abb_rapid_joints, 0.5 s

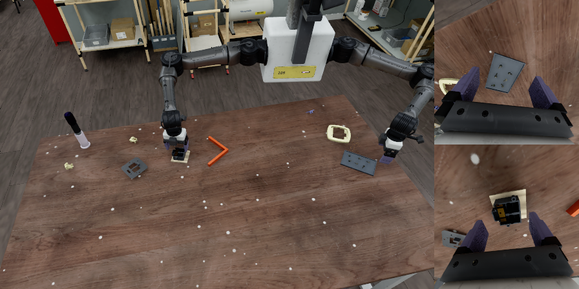R joints 73 85 -85 94 88 -79 18, 421 -587 836, 0 0 -100, 16 99 0, 78. L joints 85 59 -91 103 86 -86 -66, 515 334 869, 0 0 -100, 94 -34 0, 94. Torso joints 232. Base. Camera 1284 -392 1824, -66 -1 -75, 2 100 -2
T_ROB_R: MoveAbsJ [73.1,85.1,-84.6,93.6,87.8,-78.6,17.8], vmax, fine, tool0;
T_ROB_R: g_MoveTo 78.0;
T_ROB_L: MoveAbsJ [84.7,58.6,-90.6,102.7,86.1,-85.7,-65.8], vmax, fine, tool0;
T_ROB_L: g_MoveTo 93.9;
Set_torso [232.0];
Set_base [0.0,0.0,0.0];

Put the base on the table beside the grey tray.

T_ROB_R: MoveAbsJ [68.9,83.4,-86.5,91.7,86.3,-72.5,18.0], vmax, fine, tool0;
